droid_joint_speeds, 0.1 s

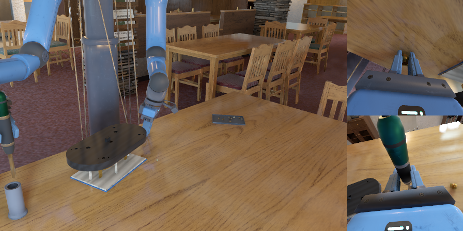R joints 34 28 70 57 -65 114, 697 -428 233, 83 35 -44, 39 -92 -1, 30. L joints -21 2 89 13 -95 -107, 389 46 16, -15 -19 -97, 79 -62 0, 20. Torso joints 724. Base. Camera 1478 -372 573, -83 41 -38, 43 90 3

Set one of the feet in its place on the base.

[0.02, 0.06, -0.12, 0.03, 0.01, -0.07, 1.00, 0.00, 0.01, -0.01, 0.00, 0.00, 0.00, 1.00, 0.000, 0.000, 0.000, 0.00]
